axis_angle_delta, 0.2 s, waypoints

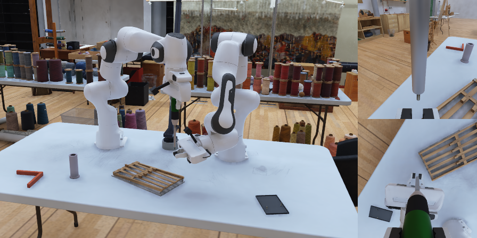R 538 145 411, 0 0 -100, -80 -61 0, 32. L 535 154 189, 50 -85 -19, -86 -51 0, 12. Camera 1976 465 808, -93 -20 -30, -21 98 2

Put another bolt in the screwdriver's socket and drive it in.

right position: -0.1 -0.2 -0.1; gripper: 0.0
left position: -0.1 0.3 0.0
